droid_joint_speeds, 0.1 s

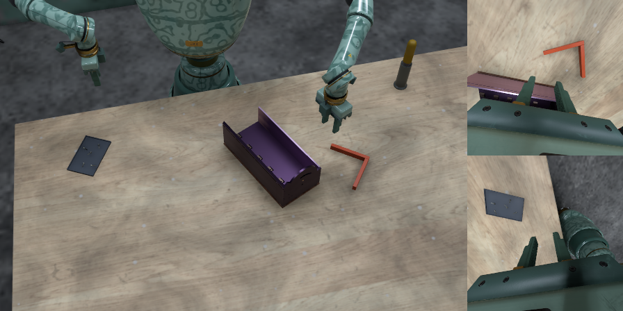R joints 57 71 -58 134 -141 116 98, 338 -297 212, 0 0 -100, -98 -21 0, 32. L joints 87 69 -95 89 113 -89 -4, 469 455 166, 1 0 -100, 77 63 1, 39. Torso joints 352. Base. Camera 1641 265 1621, -58 -6 -81, -6 100 -3

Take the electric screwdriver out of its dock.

[0.00, 0.00, 0.00, 0.00, 0.00, 0.00, 0.00, 0.71, 0.04, 0.58, 0.08, 0.26, 0.09, -0.17, -0.25, 0.64, 0.000, 0.000, 0.000, 0.00]
